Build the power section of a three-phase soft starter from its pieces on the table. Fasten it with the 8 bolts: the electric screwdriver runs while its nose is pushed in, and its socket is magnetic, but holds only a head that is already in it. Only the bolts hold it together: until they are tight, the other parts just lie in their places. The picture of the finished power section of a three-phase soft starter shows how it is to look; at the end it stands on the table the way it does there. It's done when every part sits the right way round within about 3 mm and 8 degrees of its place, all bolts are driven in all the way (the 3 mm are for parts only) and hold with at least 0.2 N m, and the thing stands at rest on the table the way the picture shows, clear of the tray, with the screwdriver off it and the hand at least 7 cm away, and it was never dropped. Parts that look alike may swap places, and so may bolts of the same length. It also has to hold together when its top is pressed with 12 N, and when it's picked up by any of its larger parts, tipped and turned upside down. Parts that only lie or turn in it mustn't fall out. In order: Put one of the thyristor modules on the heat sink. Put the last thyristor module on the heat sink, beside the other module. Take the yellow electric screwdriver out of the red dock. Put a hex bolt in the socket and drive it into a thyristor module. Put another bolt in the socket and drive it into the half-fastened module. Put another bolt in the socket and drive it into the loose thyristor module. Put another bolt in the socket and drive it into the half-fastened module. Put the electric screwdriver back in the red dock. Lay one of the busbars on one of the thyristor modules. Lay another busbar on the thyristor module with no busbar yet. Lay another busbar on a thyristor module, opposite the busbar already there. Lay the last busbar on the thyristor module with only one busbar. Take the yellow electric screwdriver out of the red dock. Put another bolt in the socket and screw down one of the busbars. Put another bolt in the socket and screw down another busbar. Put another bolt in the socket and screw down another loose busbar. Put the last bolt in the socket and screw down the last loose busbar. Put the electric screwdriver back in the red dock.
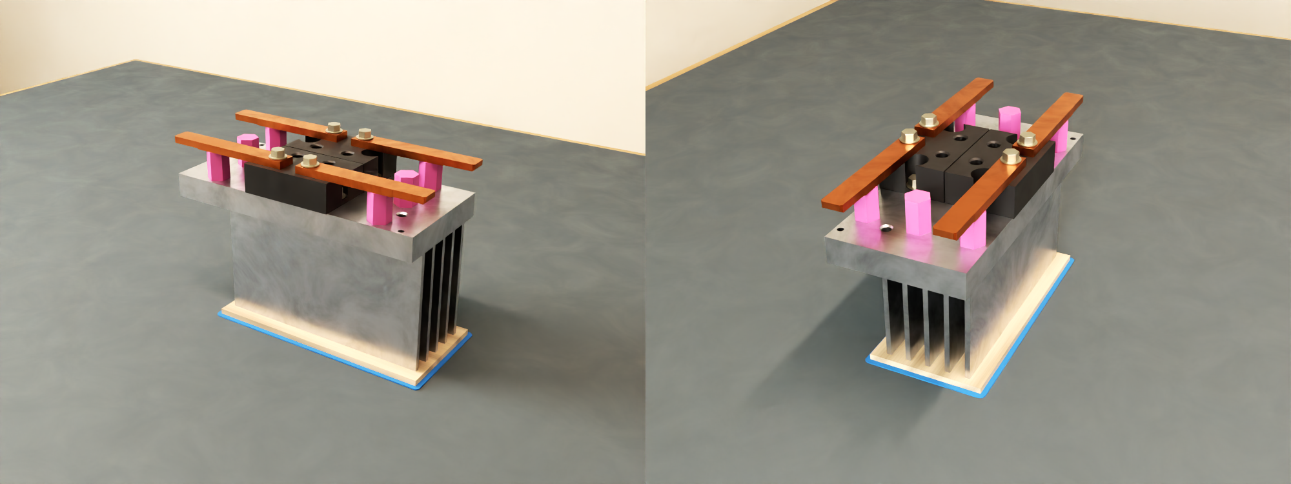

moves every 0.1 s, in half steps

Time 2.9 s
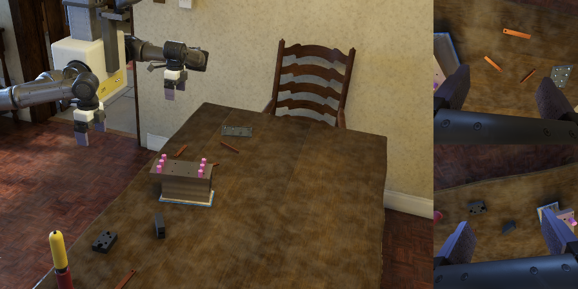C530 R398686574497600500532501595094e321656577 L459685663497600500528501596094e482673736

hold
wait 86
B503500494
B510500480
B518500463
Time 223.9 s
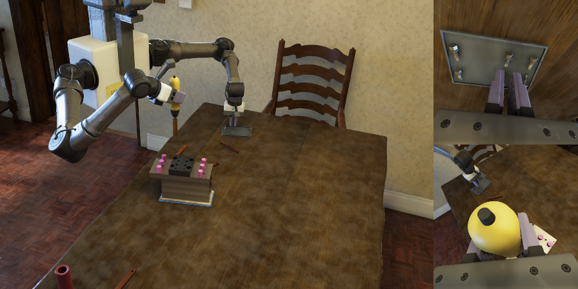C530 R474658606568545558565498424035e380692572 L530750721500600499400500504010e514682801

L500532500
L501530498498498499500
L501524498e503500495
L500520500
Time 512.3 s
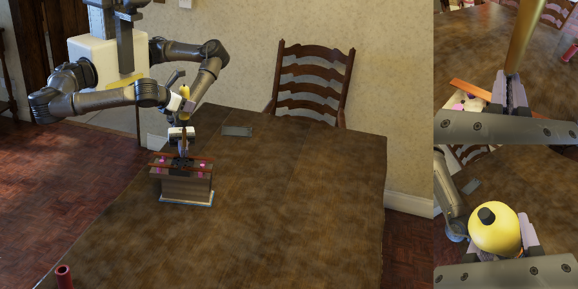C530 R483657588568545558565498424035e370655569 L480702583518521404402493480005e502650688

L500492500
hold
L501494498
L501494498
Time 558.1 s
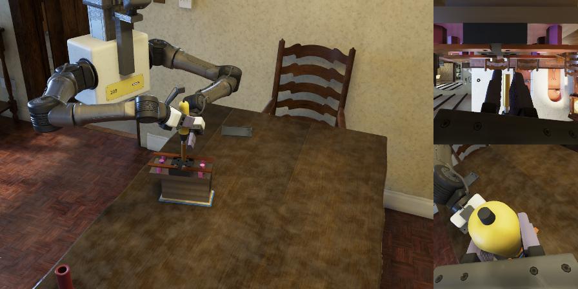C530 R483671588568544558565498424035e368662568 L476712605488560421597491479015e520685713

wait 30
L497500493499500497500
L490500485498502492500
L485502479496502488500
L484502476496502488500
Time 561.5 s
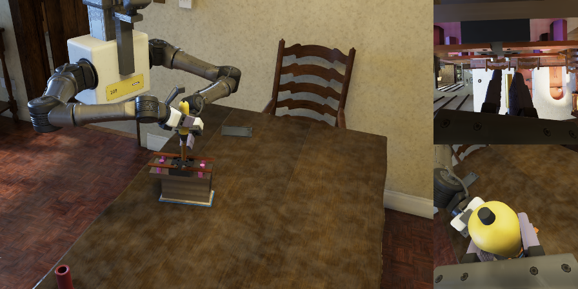C530 R483671588568545558565498424035e368662568 L475712602490560420597486478015e518685710

L484504476497500486500
L486502477497500486500
L490500482496500491500
L495500492
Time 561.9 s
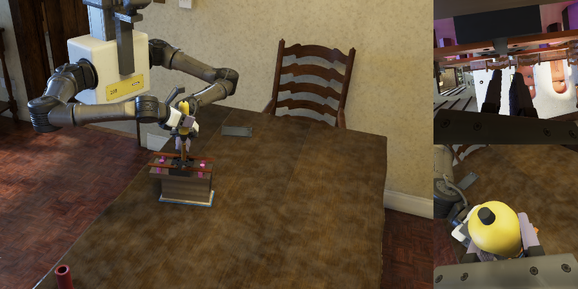C530 R483671588568545558565498424035e368662568 L472713598495558419595478478015e516686705

hold
L500500500
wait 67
L500500500500500500495
R502488501 L506498506498502496500
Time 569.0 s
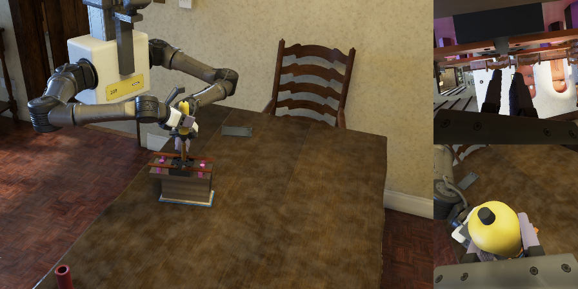C530 R483671588568544558565498424035e368662568 L472713598495558419595478478015e515686705

R501470503 L511494516492504490500
R504456521 L521490531481508482505
R507452546 L528486547472512476500
R511458567 L538484565464518467500
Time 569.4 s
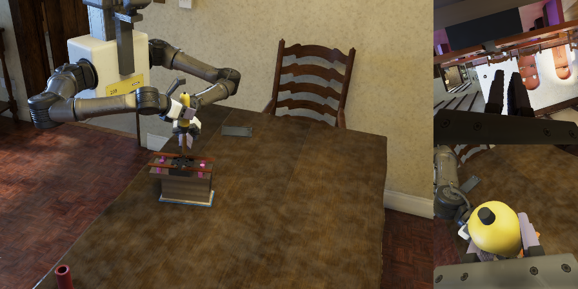C530 R484664592568545558565498424035e369658569 L476711603497548413591464477010e519689714

R511462574 L544478578459522459500
R510472564 L546478586457526451500
R507478551 L547478589459528448500
R504486528 L550482593464530443500
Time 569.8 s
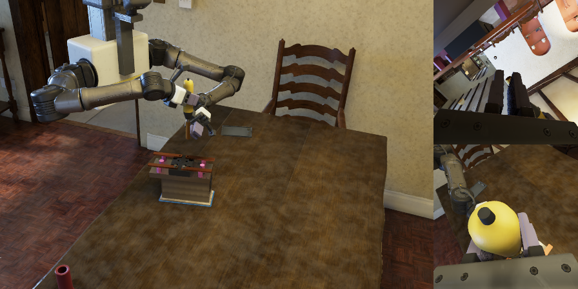C530 R486658606568545558565498424035e372653570 L487708619492523403569431478010e525694738

R500492512 L548482594468532441500
L548484594473536440500
L548486594479536438500
R501498498 L548488594484536437500
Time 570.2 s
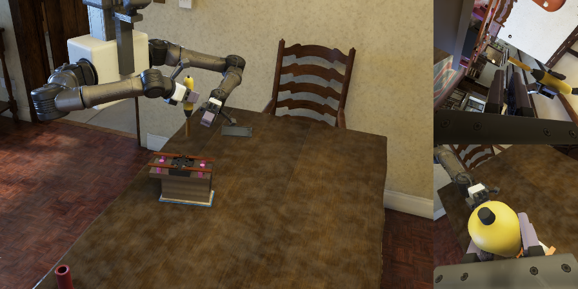C530 R486658607569544558565498424035e372652570 L498704638476511404529406482010e526688762

L546492595490538436500
L547496596495538434500e490430578
Re499492502 L550500595502538434500
L552506596508538432500
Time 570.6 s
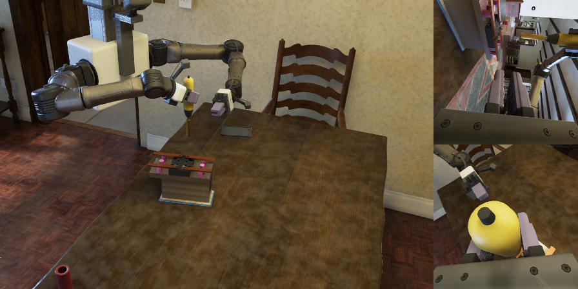C530 R486658607568545558565498424035e372652570 L509702657458522412479403486010e524674778

L552506596512538433500
L555516596520536435500
L554520597524534437500
L556526597528532438500
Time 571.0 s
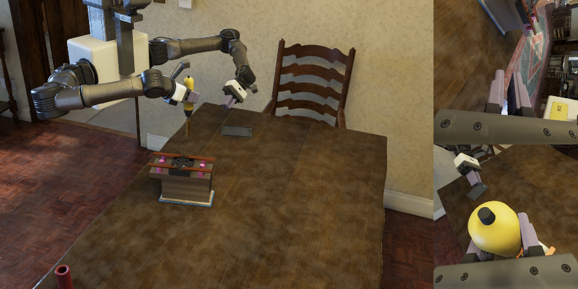C530 R486658607568544558565498424035e372651570 L518703674454548426439422487010e520665789

L556534597534532439500
L557538595538528441500
L558544593540526445500
L557550592543522447500
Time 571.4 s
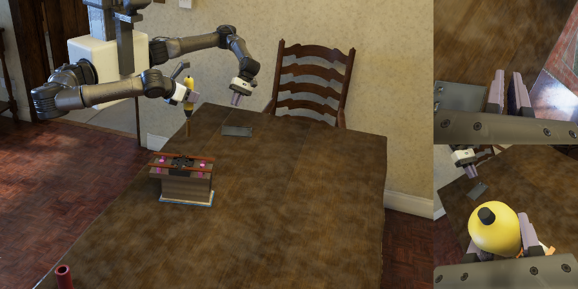C530 R486658607568544558565498424035e372651570 L531711696470583453408462490010e517663796

L554556588544518450500
L550562584544516454500
L547570577542512460500
L544578571540510464500e502504497
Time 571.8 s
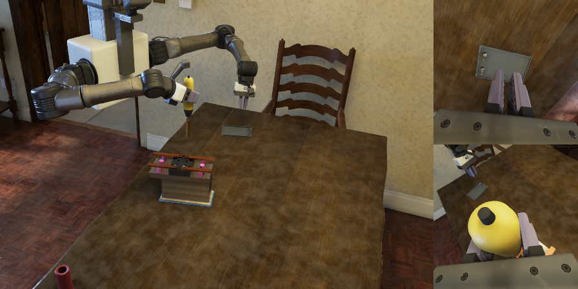C530 R486658607568544558565498424035e372651570 L539721711493598480400492494010e515665799

L541582564538506467500
L537578559536506470500
L532574552533504473500
L526560541527502479500e508522486
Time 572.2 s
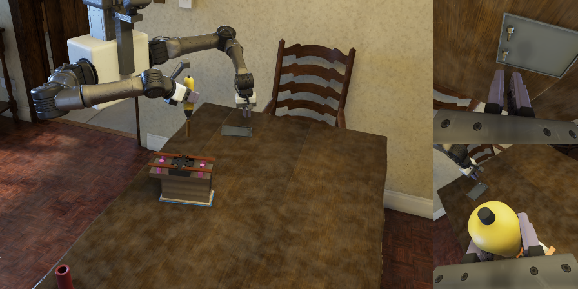C530 R486658607568544558565498424035e372651570 L548740726517598509401517501010e516667798

L520544528519502484500
L513526517511502490500
hold
L502502501501500498500
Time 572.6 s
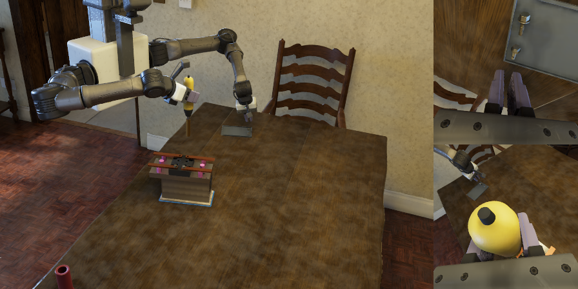C530 R486657607568544558565498424035e372652570 L551746730525595517403524504010e517669796

hold
hold
hold
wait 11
L500502500
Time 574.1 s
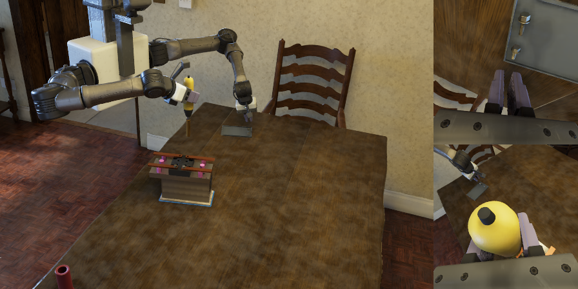C530 R486658607568544558565498424035e372652570 L551746730525595517403525504010e517669796

L500512500501500503500
L501524498502502508500e504516493
Re502500501 L501530498501502510500
L501532498501502510500e506514490
